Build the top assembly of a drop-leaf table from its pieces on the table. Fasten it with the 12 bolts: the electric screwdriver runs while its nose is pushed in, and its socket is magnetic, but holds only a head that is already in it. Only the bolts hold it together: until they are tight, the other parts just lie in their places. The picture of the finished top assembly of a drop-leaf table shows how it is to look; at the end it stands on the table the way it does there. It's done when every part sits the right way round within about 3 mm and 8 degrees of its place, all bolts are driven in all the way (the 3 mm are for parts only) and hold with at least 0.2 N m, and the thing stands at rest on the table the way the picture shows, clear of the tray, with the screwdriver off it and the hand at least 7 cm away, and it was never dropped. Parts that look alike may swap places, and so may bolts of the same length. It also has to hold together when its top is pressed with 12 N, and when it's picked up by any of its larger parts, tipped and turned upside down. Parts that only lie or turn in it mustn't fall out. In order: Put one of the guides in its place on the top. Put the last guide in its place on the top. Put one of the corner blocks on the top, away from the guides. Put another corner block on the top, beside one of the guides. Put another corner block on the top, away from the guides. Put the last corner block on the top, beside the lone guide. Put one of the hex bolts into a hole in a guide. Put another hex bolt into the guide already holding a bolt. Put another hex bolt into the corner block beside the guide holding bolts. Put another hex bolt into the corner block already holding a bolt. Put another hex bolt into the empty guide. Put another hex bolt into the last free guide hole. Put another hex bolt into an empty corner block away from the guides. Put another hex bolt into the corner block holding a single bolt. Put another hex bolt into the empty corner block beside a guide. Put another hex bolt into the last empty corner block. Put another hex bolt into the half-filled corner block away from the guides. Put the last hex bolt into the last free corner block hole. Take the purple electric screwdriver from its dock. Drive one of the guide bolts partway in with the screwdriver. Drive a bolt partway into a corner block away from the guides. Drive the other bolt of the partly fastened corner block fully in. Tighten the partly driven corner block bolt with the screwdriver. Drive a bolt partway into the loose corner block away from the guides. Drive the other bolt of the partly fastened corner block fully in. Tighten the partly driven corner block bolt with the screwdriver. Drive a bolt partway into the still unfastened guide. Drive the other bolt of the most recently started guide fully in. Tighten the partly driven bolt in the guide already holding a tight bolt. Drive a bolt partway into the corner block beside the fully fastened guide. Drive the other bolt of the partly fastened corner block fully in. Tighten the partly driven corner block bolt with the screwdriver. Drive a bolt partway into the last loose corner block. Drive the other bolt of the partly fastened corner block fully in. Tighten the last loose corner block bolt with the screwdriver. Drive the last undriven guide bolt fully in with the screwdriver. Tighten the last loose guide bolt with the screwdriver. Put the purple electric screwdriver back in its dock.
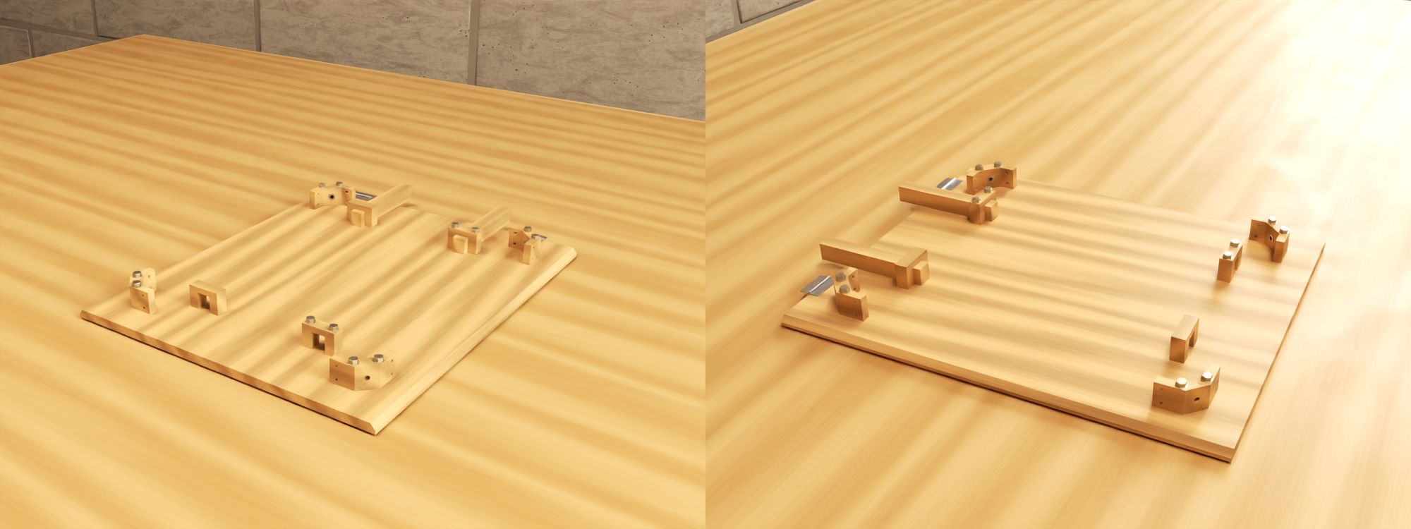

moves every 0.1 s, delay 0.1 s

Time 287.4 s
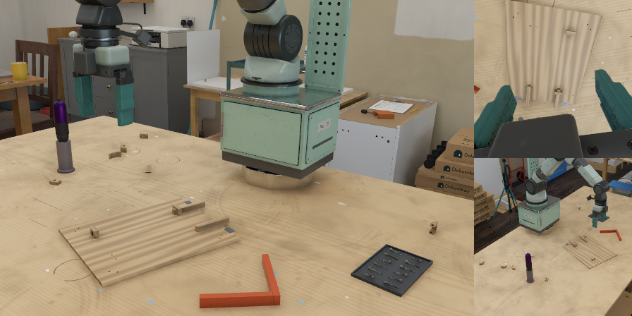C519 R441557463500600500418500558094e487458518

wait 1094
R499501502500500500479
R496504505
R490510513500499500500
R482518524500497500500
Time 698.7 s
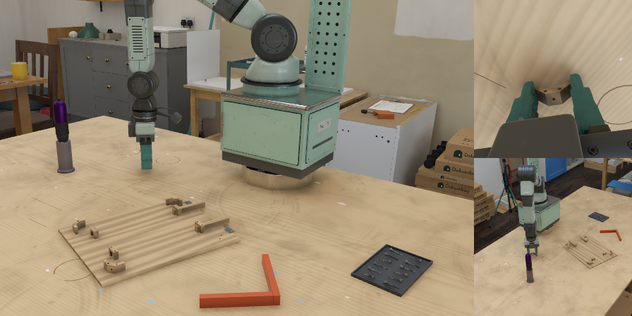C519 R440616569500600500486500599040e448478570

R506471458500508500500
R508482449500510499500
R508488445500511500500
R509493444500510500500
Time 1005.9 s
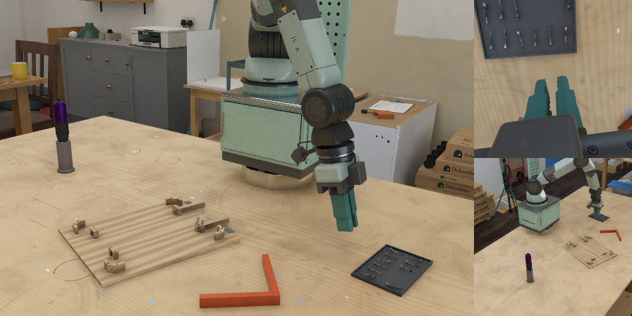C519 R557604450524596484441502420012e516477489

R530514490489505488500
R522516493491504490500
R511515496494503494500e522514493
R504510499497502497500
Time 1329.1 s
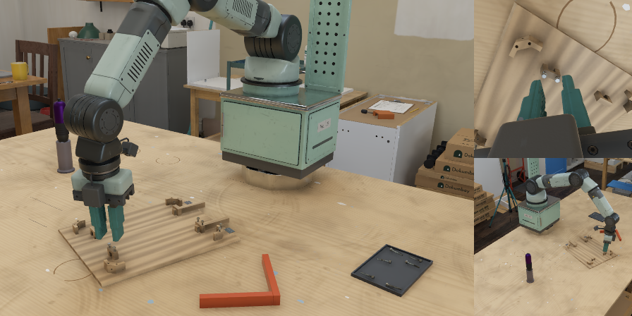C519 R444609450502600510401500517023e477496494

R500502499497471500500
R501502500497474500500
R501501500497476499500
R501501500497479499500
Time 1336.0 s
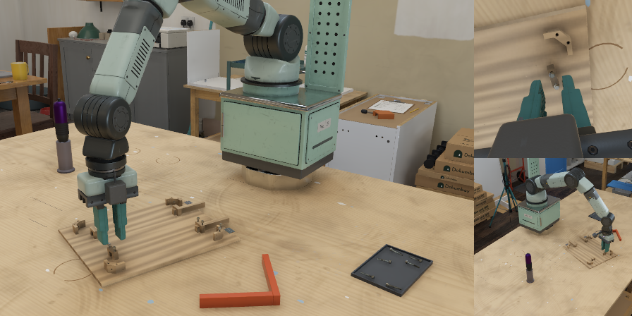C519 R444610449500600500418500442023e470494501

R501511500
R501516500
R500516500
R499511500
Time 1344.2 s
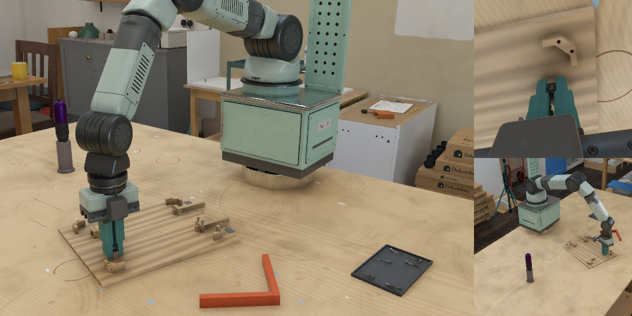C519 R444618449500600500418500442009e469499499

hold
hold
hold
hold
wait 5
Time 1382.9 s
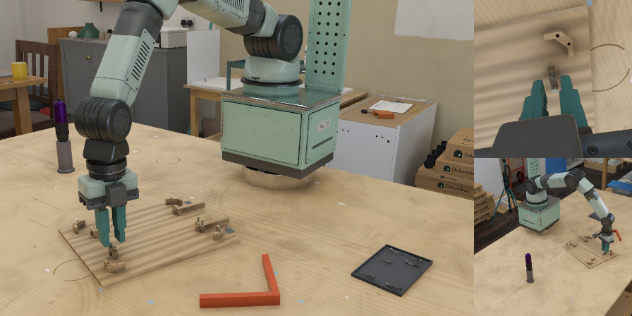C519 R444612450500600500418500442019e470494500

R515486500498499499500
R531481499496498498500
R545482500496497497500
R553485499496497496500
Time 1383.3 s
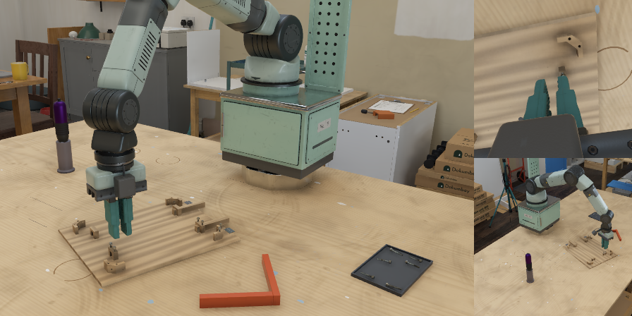C519 R450607450501600497419500441013e472488502

R555490500496498496500
R556493500495498496500
R556495500495498496500
R557496500495497495500
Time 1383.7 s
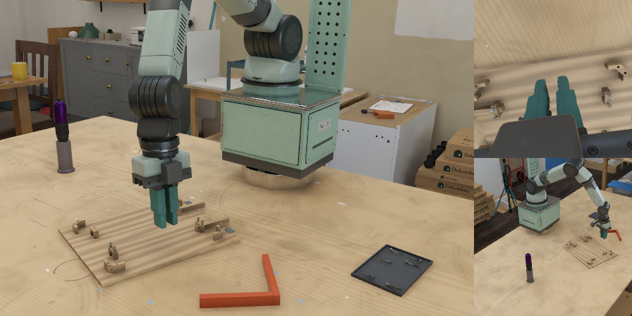C519 R473602449506599491421499439013e480479503

R557496500495497495500
R556497500496497496500
R557498499496497496500
R556499499496498496500
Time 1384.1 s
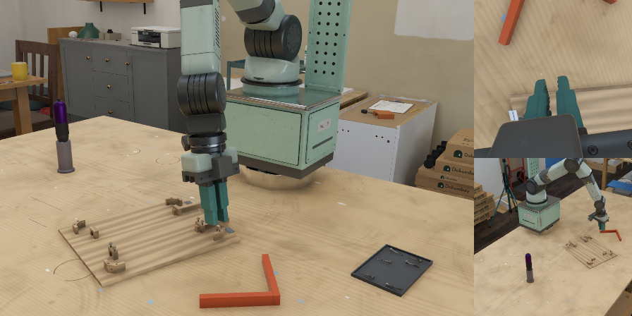C519 R496600449513598484424500435013e487474501

R555499499495498496500
R555499499495497496500
R557499500495497495500
R556500500496497495500
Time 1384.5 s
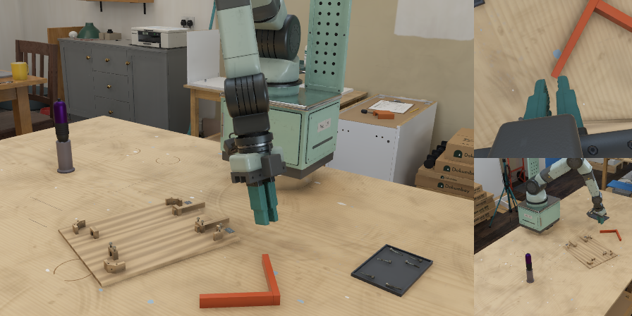C519 R519600448519596478426499433013e497472498

R557501500496498495500
R557502500496498496500
R556502499495497496500
R555503499495497496500
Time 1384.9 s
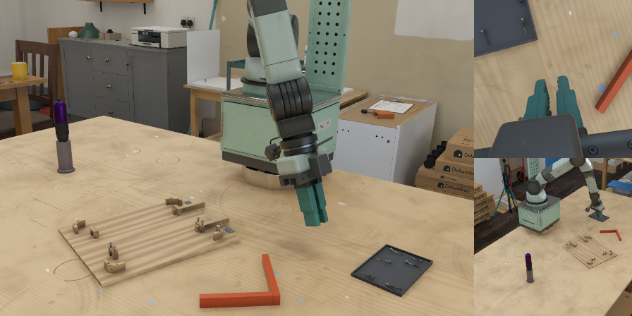C519 R542600448525593474428500430013e508473494

R556505500496497495500
R555506500496498495500
R554509500496498495500
R554513500496497495500
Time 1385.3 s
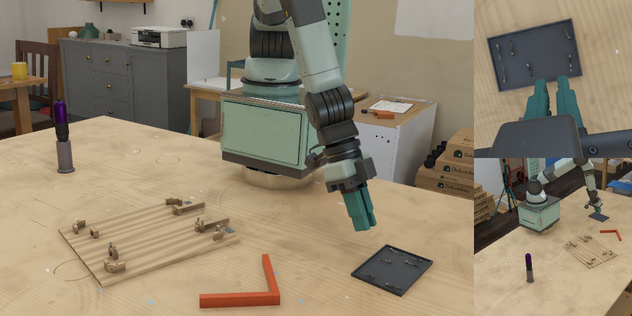C519 R565602447532590469431500428013e521476490

R545517500496497496500e523523487
R534519500497498497500
R522518500497499497500
R511513499
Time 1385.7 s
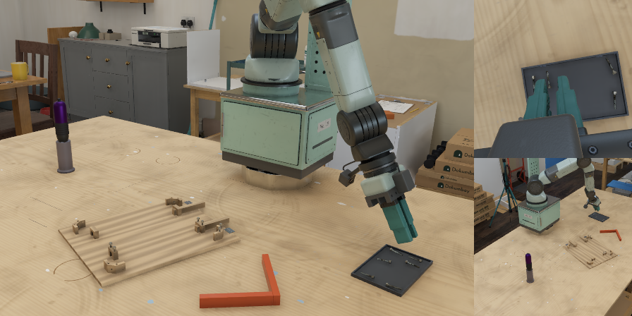C519 R584609447538586466434500425013e531484485

R503507500
R500503500
hold
R500500500
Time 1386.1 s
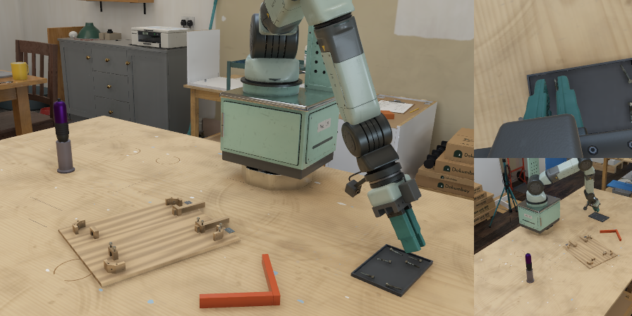C519 R587612447540585464434500425013e532488483

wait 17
R500501500
R499504500498500497500
R498507501495500494500
R498510501492500491500
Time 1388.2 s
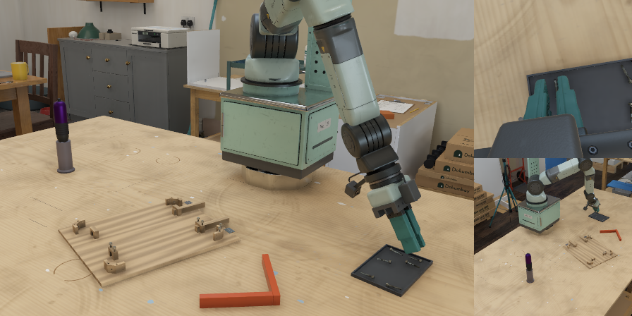C519 R587613447541584464434500425013e531490482

R499511501491500490500
R500510501
R500507501
R500504500
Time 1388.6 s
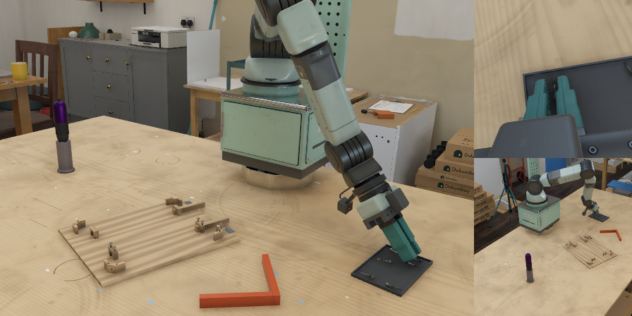C519 R586617448549575456434500425013e521500478

R499503500
hold
hold
hold
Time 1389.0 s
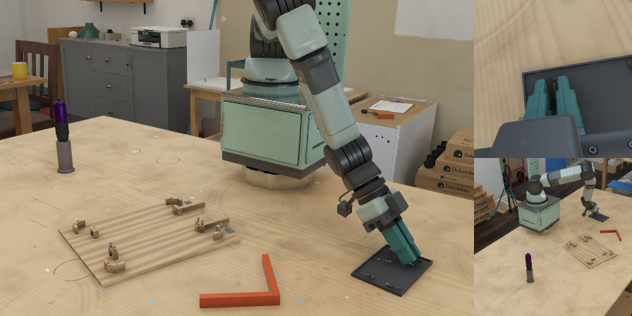C519 R586618448550575456434500425013e521501478

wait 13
R500501500
hold
R500501500
R500501500
R500502500
hold
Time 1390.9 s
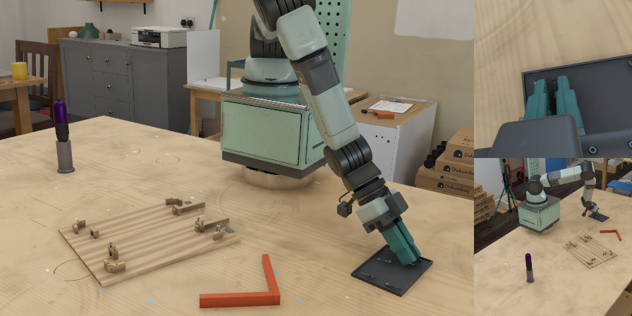C519 R586619448550575456434500425013e521502478

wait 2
R500502500500500500487
hold
R500501500
hold
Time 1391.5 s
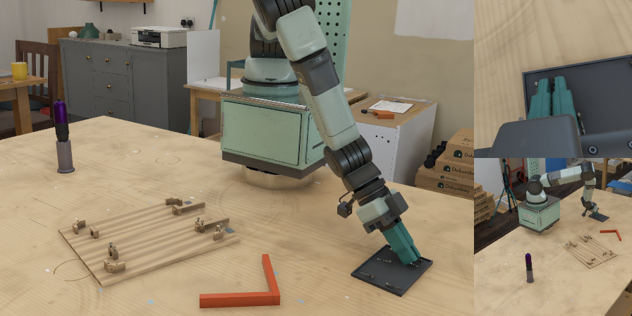C519 R586619448550575456434500425006e521502478

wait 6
Re511496501
hold
hold
hold
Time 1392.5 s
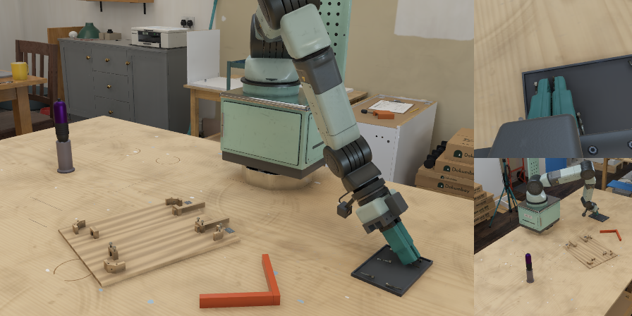C519 R586619448550574456434500425006e523501478

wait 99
R500499500
R500493500
R498483502500501500500
R492474506501505501500
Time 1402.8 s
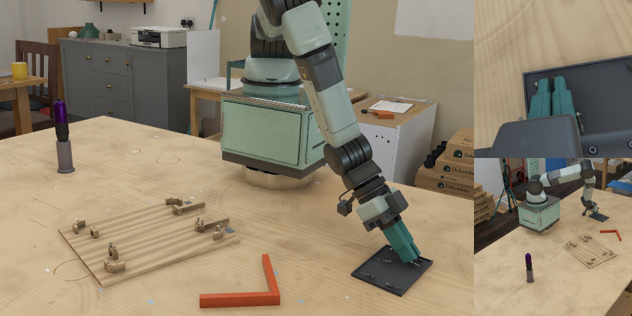C519 R586617448550575456434500425006e523500478

R486470509502510502500
R483475511504513504500
R482483512505516504500
R482488513506518505500
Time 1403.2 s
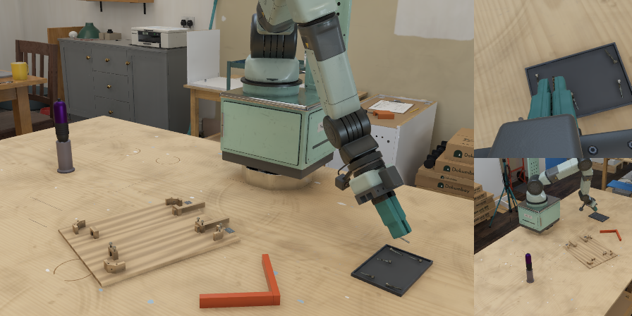C519 R580606452540578452424500435006e526486483

R481490514507520505500
R479491515508522504500
R477492516509524504500
R475493516510525504500
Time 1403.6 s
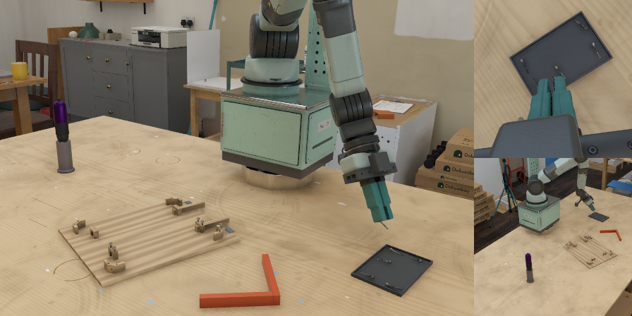C519 R572602458521585451408501461006e534476490

R473493517511527503500
R472494517511529501500
R472495517511529500500
R471496517512529500500
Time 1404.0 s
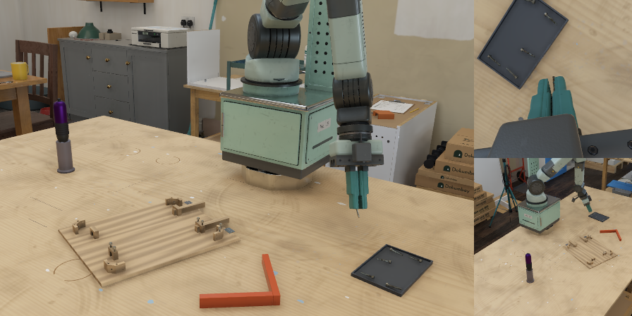C519 R561599465502592460400501499006e541467498

R471497516512528499500
R470497516511528497500
R472498515510526497500
R477499512508522496500
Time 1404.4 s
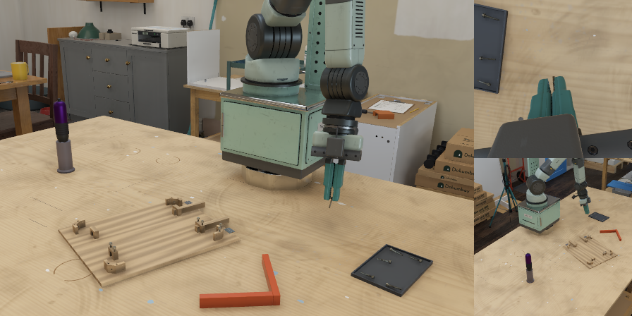C519 R549598472492597477408501538006e547462504

R482498509506519496500
R478499511506519496500
R474499513507523495500
R469499515508527493500
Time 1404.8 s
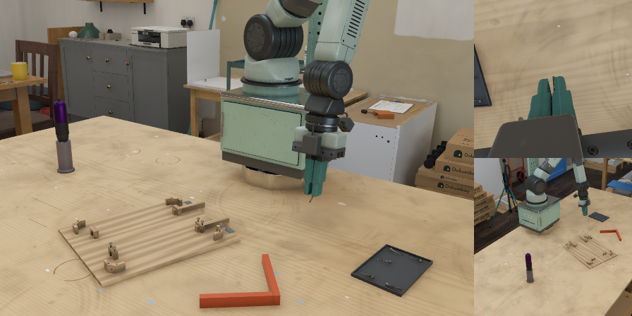C519 R540597476493599489422502563006e561464510

R466499517508529492500e484504487
R465500518507530491500
R467500517505529490500
R467500517504528489500e464502483
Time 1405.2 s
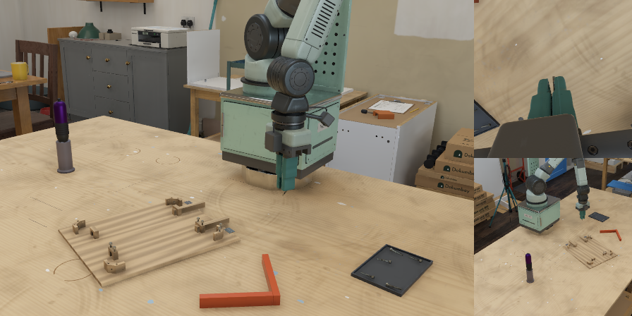C519 R527597483503600500455501589006e555465505

R466500517503529489500
R466501517502528489500
R465501518501529489500
R465501519500529488500
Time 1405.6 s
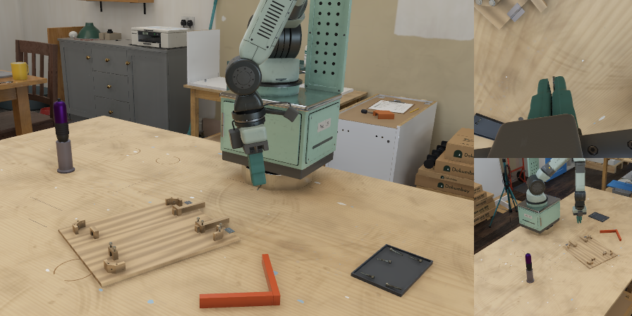C519 R513597490519598499494502600006e539466499

R465501519499529488500e450510490
R466501519497529489500
R466501518496529490500
R465502519495529490500
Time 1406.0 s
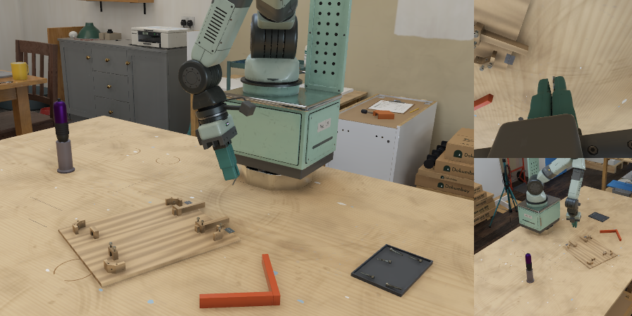C519 R499597498532594485535503593006e518469495

R465503520494529490500
R467504520493528491500
R468505519493527492500e444521510
R470505519492526493500
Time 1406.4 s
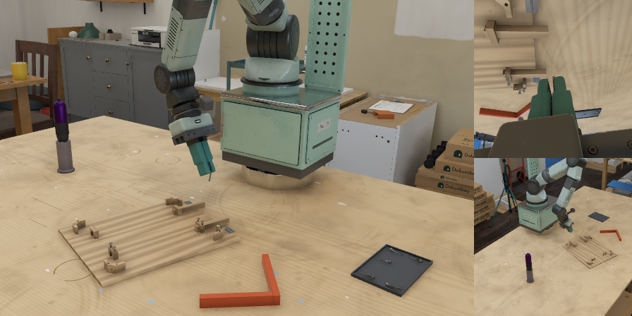C519 R485599506534587464570503571006e493475497

R472505517492524495500
R475506516492522496500
R478508514493520497500
R481509513493519497500
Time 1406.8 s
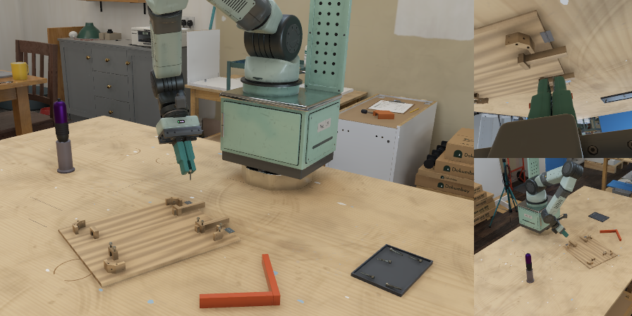C519 R474601513525579444590503544006e473483504

R483510511494517498500e470524515
R487511508495514498500
R492510505496510499500
R496507503498505500500
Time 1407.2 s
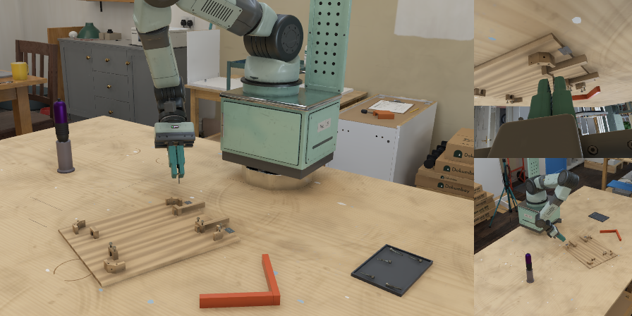C519 R468605517513574434597503522006e460493511

R499504501
hold
hold
hold
hold
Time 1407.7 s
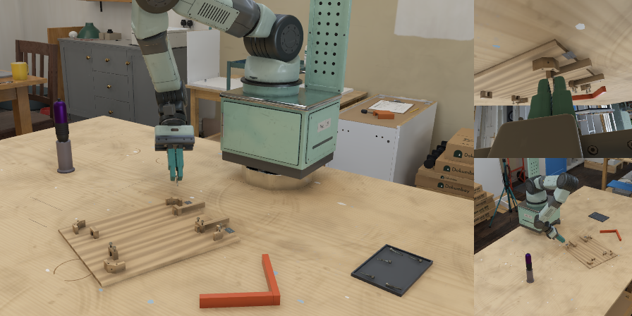C519 R467607518511573433598503520006e458496512

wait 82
R501500495
R502501489499498502500
R502505484499497503500
R502509485499496503500
